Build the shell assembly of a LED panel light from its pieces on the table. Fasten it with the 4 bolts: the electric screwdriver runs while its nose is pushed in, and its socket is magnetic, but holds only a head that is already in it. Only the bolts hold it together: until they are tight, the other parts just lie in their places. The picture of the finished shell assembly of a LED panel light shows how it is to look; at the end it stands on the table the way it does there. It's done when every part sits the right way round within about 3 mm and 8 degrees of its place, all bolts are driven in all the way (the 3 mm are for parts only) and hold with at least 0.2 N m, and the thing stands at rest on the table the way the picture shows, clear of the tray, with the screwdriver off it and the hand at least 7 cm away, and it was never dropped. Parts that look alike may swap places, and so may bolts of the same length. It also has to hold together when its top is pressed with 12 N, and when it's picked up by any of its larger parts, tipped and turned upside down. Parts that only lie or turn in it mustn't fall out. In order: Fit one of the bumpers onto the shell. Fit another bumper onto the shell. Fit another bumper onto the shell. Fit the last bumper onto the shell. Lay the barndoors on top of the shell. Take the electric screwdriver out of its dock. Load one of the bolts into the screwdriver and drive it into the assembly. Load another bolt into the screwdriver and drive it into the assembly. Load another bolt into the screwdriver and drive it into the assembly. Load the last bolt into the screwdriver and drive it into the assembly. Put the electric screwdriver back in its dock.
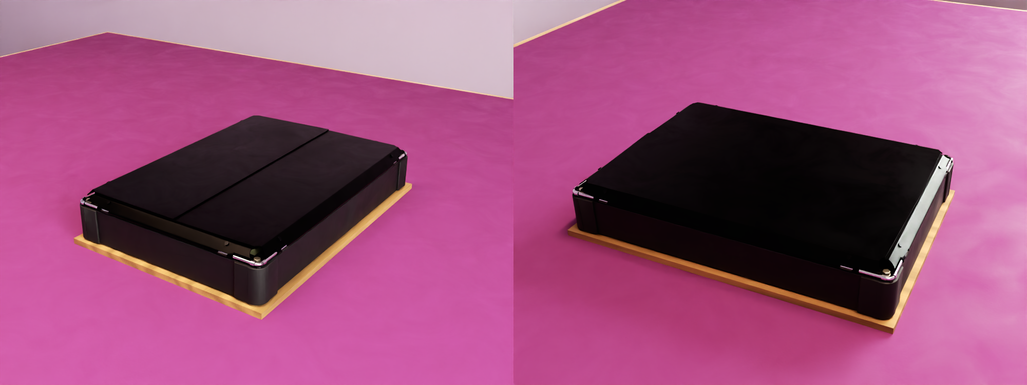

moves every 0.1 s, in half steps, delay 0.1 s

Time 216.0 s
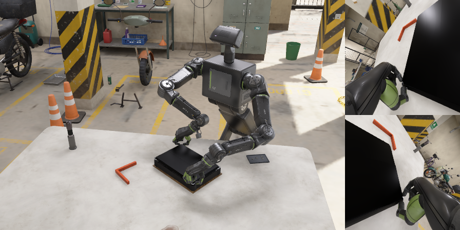C528 R505777667494597522400493503007t517531607i518562608m506545562r490543556l478542551e483701704 L517777577493598479600506494007t517469607i518440609m506455563r490457556l478458551e611729618

R501500496e507496493 L497498508
R502502497 L499500509
R501502498 L498502511
R501502498 L498502511
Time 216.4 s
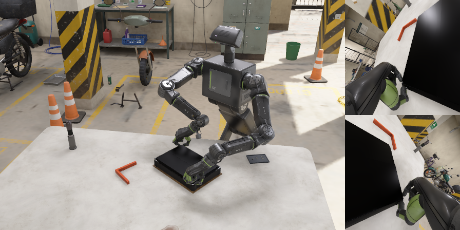C528 R505778667494597522400493503007t517531607i518562608m506545562r490543556l478542551e484701704 L517777577493598479600506494007t517469607i518440609m506455563r490457556l478458551e611729619

L496500509
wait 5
Rt501502499i501496498 Lt502495498i501506496
Rt500501499i500498499 Lt501498500i500502499
Rt500499500i500501500 Lt500501500i500499500
R499500497t500496501i500503500 Lt500504501i500497500
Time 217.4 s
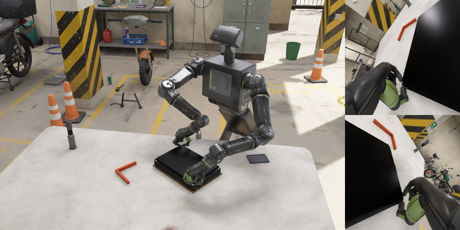C528 R505778667494597522400493503007t517531606i518562608m506545562r490543556l478542551e484701704 L517778577493598479600506494007t516469607i518440609m506455563r490457556l478458551e611729619

L497502508t500505500i499495499
Rt501498500
R502500501t501499500
Lt502501500
